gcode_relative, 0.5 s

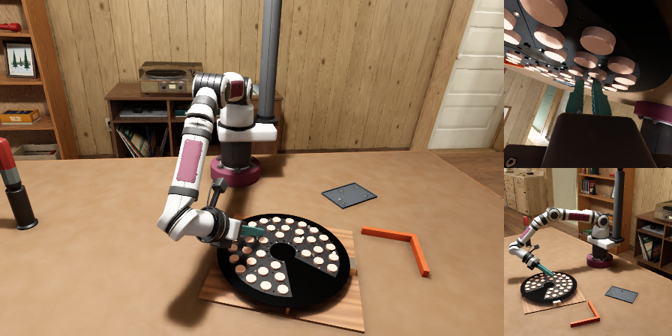R 371 5 50, -50 67 -55, -68 -69 -23, 10. Camera 951 -117 520, -88 16 -46, 16 99 4

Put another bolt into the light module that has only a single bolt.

G91 G1 X-23.6 Y46.4 Z20.1 A-17.5 B7.3 C-1.5 S9.9
